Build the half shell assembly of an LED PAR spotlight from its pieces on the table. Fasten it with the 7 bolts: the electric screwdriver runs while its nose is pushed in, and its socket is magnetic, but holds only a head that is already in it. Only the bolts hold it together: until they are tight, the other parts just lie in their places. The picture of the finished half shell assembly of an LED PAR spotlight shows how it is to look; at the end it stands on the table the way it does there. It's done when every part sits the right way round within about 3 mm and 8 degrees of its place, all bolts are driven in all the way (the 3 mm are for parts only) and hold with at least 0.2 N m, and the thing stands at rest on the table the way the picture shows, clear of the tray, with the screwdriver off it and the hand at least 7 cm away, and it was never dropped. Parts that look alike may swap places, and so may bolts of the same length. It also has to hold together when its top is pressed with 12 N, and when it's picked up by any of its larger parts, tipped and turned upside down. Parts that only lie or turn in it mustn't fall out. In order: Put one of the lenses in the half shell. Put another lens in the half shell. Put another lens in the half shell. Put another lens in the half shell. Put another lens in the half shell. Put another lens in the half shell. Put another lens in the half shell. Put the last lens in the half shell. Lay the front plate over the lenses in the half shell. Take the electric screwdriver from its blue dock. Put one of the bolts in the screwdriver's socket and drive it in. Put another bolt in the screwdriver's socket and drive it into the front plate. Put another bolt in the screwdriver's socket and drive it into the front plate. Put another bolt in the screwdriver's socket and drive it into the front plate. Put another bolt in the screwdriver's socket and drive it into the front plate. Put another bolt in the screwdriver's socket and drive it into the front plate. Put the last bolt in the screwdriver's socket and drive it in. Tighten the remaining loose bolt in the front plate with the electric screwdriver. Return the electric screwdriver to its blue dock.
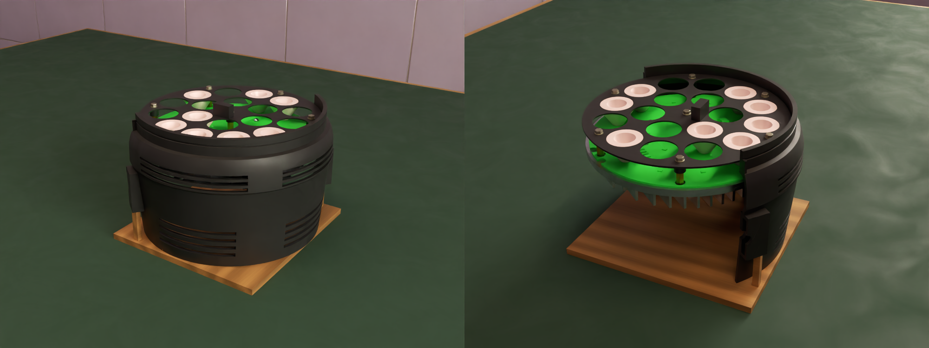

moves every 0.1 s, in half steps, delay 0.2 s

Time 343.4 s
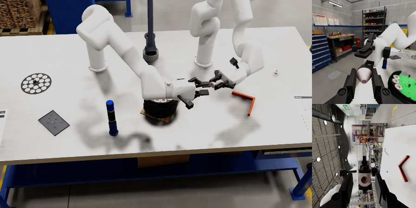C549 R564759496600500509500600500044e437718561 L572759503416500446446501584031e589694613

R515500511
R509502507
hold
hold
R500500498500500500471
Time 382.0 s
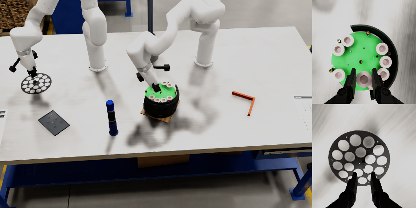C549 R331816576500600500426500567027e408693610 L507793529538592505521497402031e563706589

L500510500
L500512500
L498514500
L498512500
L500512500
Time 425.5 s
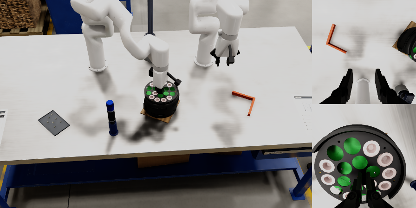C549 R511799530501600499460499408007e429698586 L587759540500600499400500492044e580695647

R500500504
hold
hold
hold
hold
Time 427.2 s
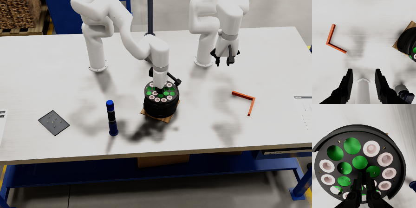C549 R511799530500600499462499407007e429699586 L587759540500600499400500492044e580695647

R500500504500504500500
R502500502500506500500
hold
R502500498
hold
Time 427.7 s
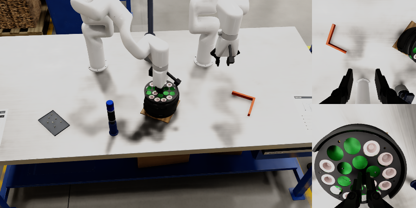C549 R511799530501600499459499409007e429698587 L587759540500600499400500492044e580695647

R500500496500498500500
hold
R498500498500502500500
R498500500
R498500502
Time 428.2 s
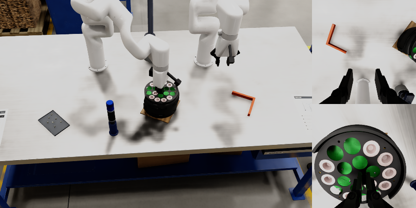C549 R511799530500600499460499408007e429699586 L587759540500600499400500492044e580695647

hold
R500500504500498500500
R500500504500496500500
R502500502500494500500
R502500500502494500500
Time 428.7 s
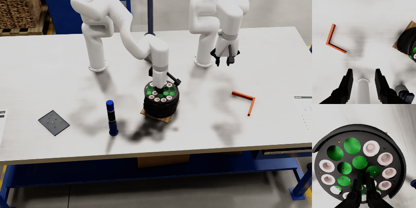C549 R511799530500600499460499408007e429698587 L587759540500600499400500492044e580695647

R502502500
R502502500
R502502498500502500500
hold
hold
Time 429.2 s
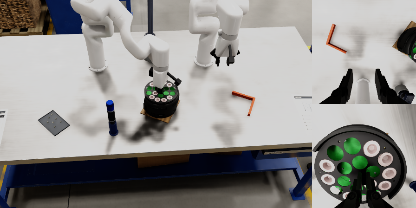C549 R511799530500600499462499407007e429699586 L587759540500600499400500492044e580695647

R500502500500502498500
hold
hold
hold
hold
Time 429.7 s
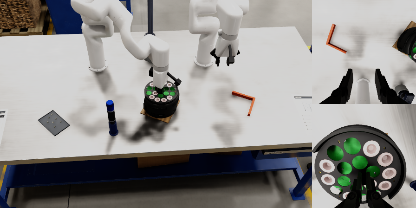C549 R511799530500600499461499408007e429699586 L587759540500600499400500492044e580695647

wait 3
R500500498
R500500498500498500500
R500498498500496500500
R500498500500496500500
R502498498500496498500
R502500498500496500500
R500500500500496500500
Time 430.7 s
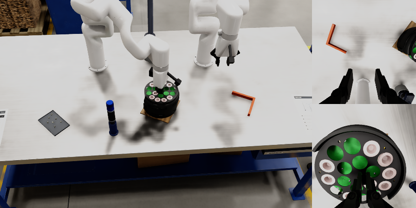C549 R511799530501600499463499407007e429699586 L587759540500600499400500492044e580695647

R500500500
R500500500500500500500
R500502500500504500500
R500500502500506500500
R500500502500506500500
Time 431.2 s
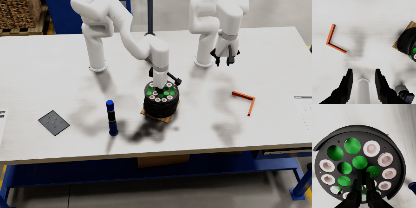C549 R511799530501600499463500407007e429699586 L587759540500600499400500492044e580695647

R500500502500506500500
R500500500500506500500
R500500500500506498500
R500500500500506500500
hold
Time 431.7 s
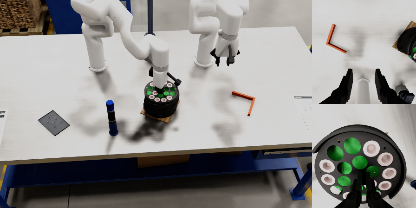C549 R511799530501600499459499409007e429699586 L587759540500600499400500492044e580695647

R500500500500502500500
R500500500500500498500
R500500500500498500500
R500500498500494500500
R502500498500492500500
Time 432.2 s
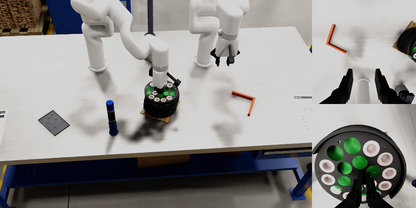C549 R511799530501600499458500409007e429698586 L587759540500600499400500492044e580695647

R500498498500494500500
R500498502500496500500
R498498502
R498498502500498500500
R498498502500500500500
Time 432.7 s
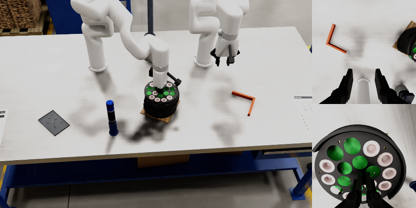C549 R511799530501600499462499407007e429698586 L587759540500600499400500492044e580695647

R500500504500502500500
R500500504500504500500
R502502502500506500500
hold
R502502498
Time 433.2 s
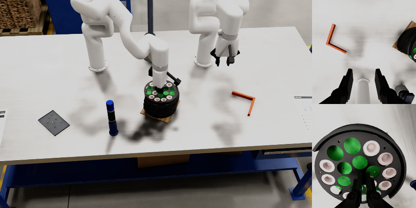C549 R511799530501600499460499409007e429698587 L587759540500600499400500492044e580695647

R502500496500498500500
R502500496500496500500
R500500498500500500500
R498500500
R498500500500504500500
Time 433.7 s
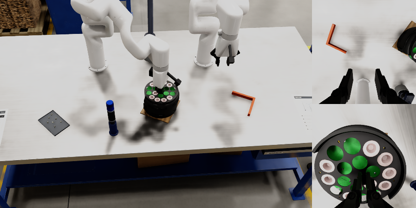C549 R511799530500600499460499408007e429699586 L587759540500600499400500492044e580695647

R498500502
R498500502500500500500
R500500504500496500500
R502500502500494500500
R502500502500494500500
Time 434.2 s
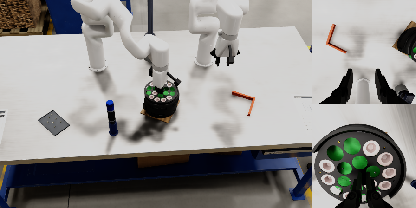C549 R511799530500600499460499408007e429698587 L587759540500600499400500492044e580695647

R504502500
hold
R502500498502500500500
R500500498502502500500
hold
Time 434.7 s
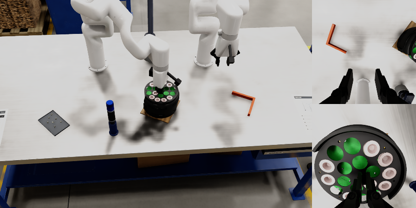C549 R511799530500600499462499408007e429699586 L587759540500600499400500492044e580695647

R500500498500502500500
hold
hold
R500500500
hold
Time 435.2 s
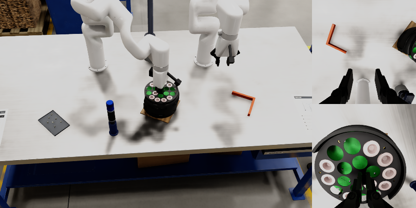C549 R511799530500600499461499408007e429699586 L587759540500600499400500492044e580695647

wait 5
R498500502
hold
R498500504
hold
hold
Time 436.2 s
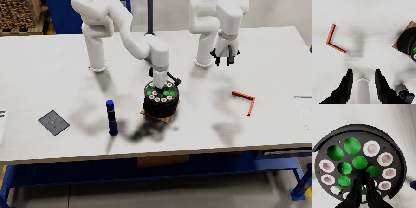C549 R511799530501600499461499408007e429698586 L587759540500600499400500492044e580695647

R500502504
hold
hold
hold
hold
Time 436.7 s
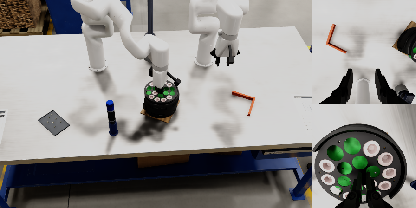C549 R511799530501600499460499408007e429698587 L587759540500600499400500492044e580695647

hold
R500500502
hold
R502500500
hold
R502500498
R500500496
R500500498500502500500
R498500498500504500500
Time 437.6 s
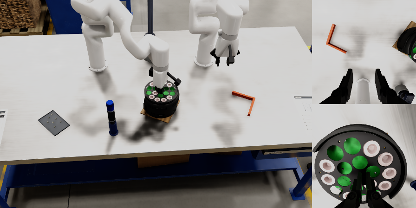C549 R511799530500600499461499408007e429698586 L587759540500600499400500492044e580695647

R496500500500504500500
R496500502
R498500502500498500500
R500500502500496500500
R502500502500494500500
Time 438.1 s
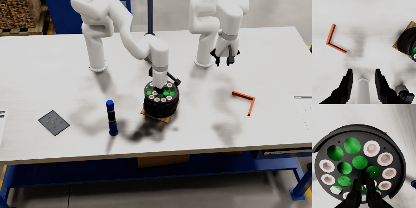C549 R511799530501600499459499409007e429698587 L587759540500600499400500492044e580695647

R504500500500494500500
hold
R502500500
R502500498500502500500
hold
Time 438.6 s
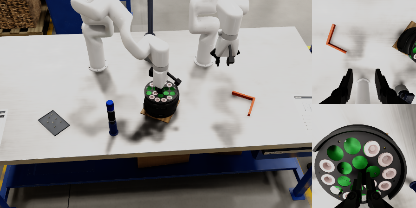C549 R511799530501600499462499407007e429698586 L587759540500600499400500492044e580695647

R500500498
R498500500500498500500
hold
R498500502
R498500502500502500500
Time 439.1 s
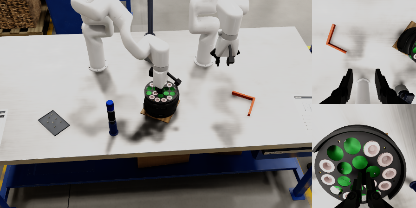C549 R511799530501600499462499407007e429698586 L587759540500600499400500492044e580695647

R498500502500504500500
R500500502500504500500
R502500502500504500500
R502500498
hold
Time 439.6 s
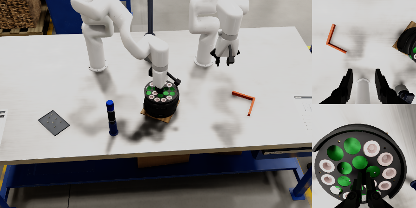C549 R511799530501600499460499408007e429698587 L587759540500600499400500492044e580695647

R502500496
R502500498500496500500
hold
hold
R500500500
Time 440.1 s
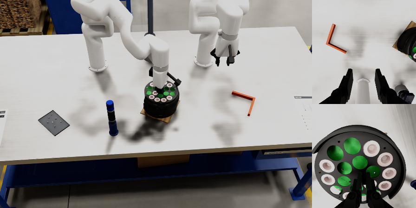C549 R511799530500600499461499408007e429699586 L587759540500600499400500492044e580695647

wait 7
R500500500500502500500
R500500500500504500500
R500500500500504500500
R500500500500504500500
R500500500500504500500
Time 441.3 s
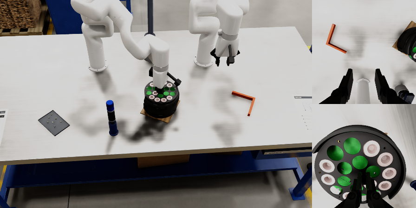C549 R511799530500600499459499409007e429699586 L587759540500600499400500492044e580695647

R500500500500504500500
hold
hold
R500502500500498500500
R500500500500494500500
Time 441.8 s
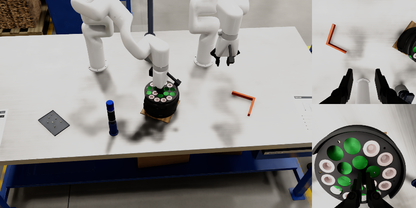C549 R511799530500600499457499410007e429699586 L587759540500600499400500492044e580695647

R500500500500494500500
R502500500500494498500
R502500498500494498500e495502492
R502500498500494500500
R502500498500494500500
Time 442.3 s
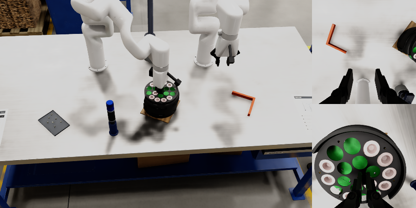C549 R511799530501600499461499408007e429699586 L587759540500600499400500492044e580695647

R502500500500494500500
hold
hold
R500502500500502498500
R500502500500504498500
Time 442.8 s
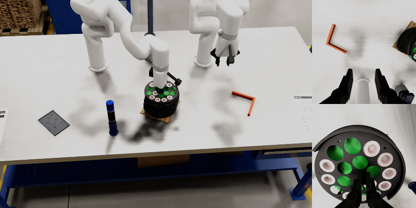C549 R511799530500600499464499407007e428699585 L587759540500600499400500492044e580695647

R500502500500506500500
R500502500500506500500
R500500502500506500500
R498500502
R498500502
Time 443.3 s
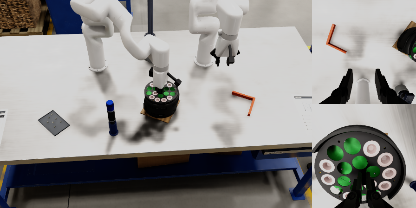C549 R511799530500600499460499408007e428699585 L587759540500600499400500492044e580695647

R498500502
R498500502500498500500
R500502504500496500500
R502502502500494500500
R502502500
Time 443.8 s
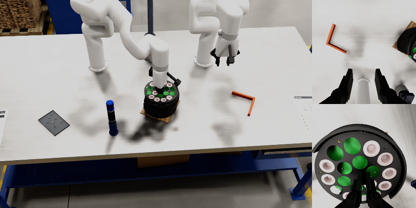C549 R511799530500600499460499408007e428699586 L587759540500600499400500492044e580695647

R502500500500496500500
R502500498500498500500
R500502498500502500500
hold
R498502500500500500500
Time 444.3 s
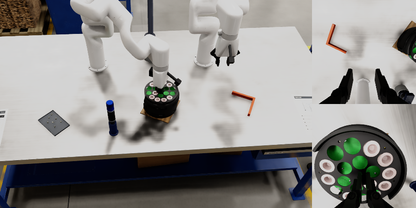C549 R511799530500600499462499407007e428699585 L587759540500600499400500492044e580695647

R498502500500498500500
R498502502
R498502502
R498502504500502500500
R500502504500504500500
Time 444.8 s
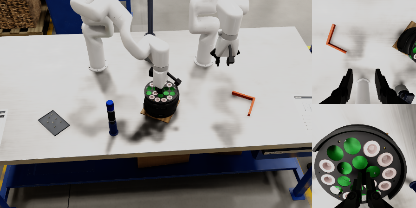C549 R511799530501600499462499407007e428699586 L587759540500600499400500492044e580695647

R500502502500504500500
R502502500500504500500
R502502498
hold
R500500496500498500500
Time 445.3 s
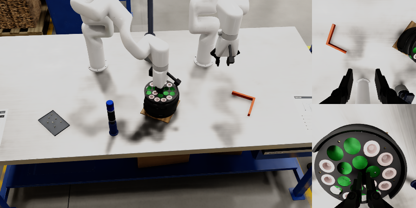C549 R511799530500600499459499409007e428699586 L587759540500600499400500492044e580695647

R500502496500496500500
hold
hold
hold
hold
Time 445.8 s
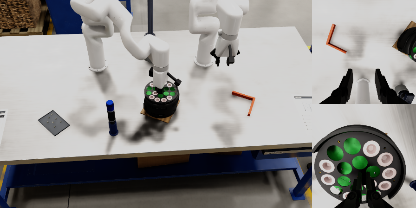C549 R511799530500600499461499408007e428699585 L587759540500600499400500492044e580695647

hold
hold
hold
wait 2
R500502502
R500500502
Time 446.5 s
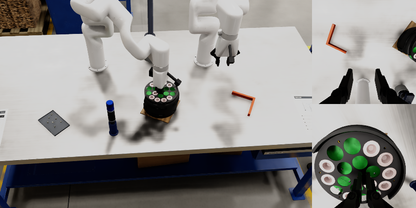C549 R511799530500600499461499408007e428699585 L587759540500600499400500492044e580695647

hold
R500500502
R498500502
hold
R498500502
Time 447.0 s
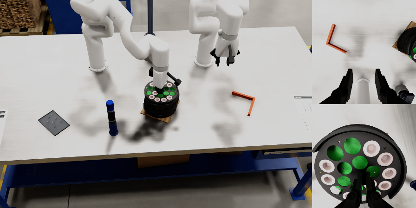C549 R511799530500600499461499408007e428699586 L587759540500600499400500492044e580695647

R500500504
hold
hold
R500500502
hold
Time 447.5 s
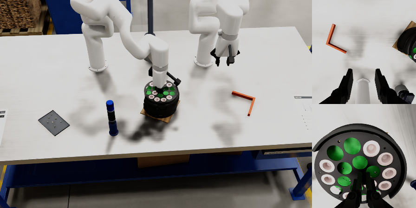C549 R511799530501600499460499408007e428698586 L587759540500600499400500492044e580695647

hold
R500500500
hold
R502500498
R502500496
hold
R500500498500498498500
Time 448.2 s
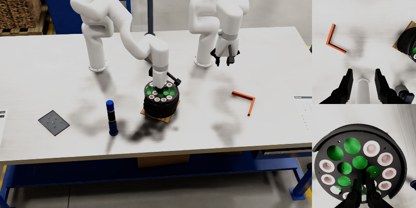C549 R511799530500600499461499408007e428699586 L587759540500600499400500492044e580695647

R498500498500496498500
R498500500
R498500502
R498500502500502500500
R498500502500504502500
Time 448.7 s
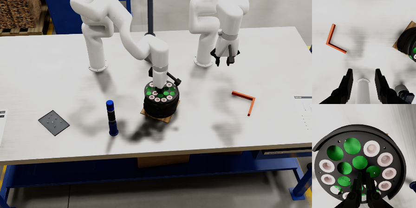C549 R511799530501600499462500407007e428699586 L587759540500600499400500492044e580695647

R500500502500506502500
R502500500
R504500500500502500500
R504500498
R502500498500498500500
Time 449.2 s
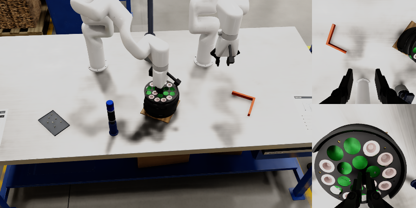C549 R511799530500600499459499409007e428699586 L587759540500600499400500492044e580695647

R500500498
hold
R498500500500502500500
R496500500
R496500502
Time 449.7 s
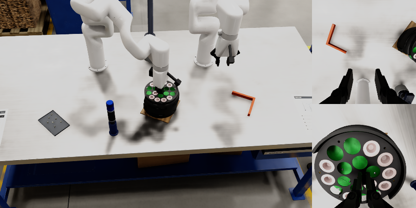C549 R511799530500600499460499409007e428699586 L587759540500600499400500492044e580695647

R498500502500498500500
R500500502500496500500
R502500500500496500500
R502500500500496500500
R504500500500496500500
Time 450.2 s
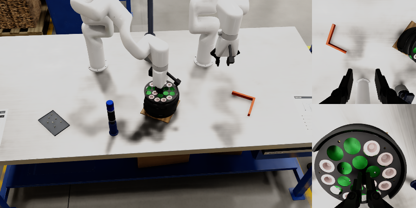C549 R511799530501600499461499408007e428698586 L587759540500600499400500492044e580695647

hold
R502500498500500500500
R502500498500504500500
R500500498
hold
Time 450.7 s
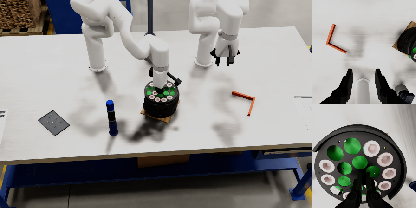C549 R511799530500600499461499408007e429699585 L587759540500600499400500492044e580695647

hold
R500500500
hold
hold
hold
hold
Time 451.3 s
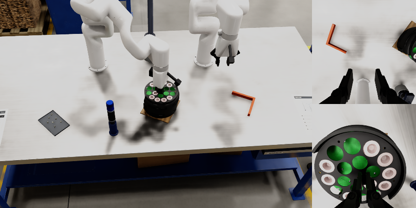C549 R511799530500600499461499408007e429699585 L587759540500600499400500492044e580695647

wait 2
R500500500500498500500
R500500500500496500500
R502500500500496500500
R502500500500496500500
R502500500500494500500
